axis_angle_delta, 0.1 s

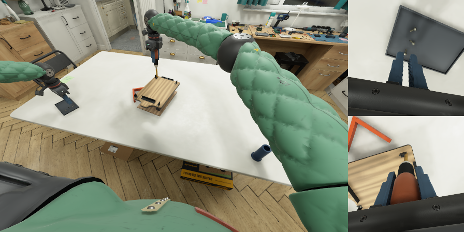R 896 339 217, 0 3 -100, 96 -26 -1, 34. L 546 819 48, -1 1 -100, 31 95 0, 11. Camera 137 29 603, 63 15 -76, 24 -97 1

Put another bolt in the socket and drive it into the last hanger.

right position: 0.1 0.1 0.2; rotation: 0.07 -1.00 0.02 0.5; gripper: 0.0
left position: 0.0 0.0 0.0
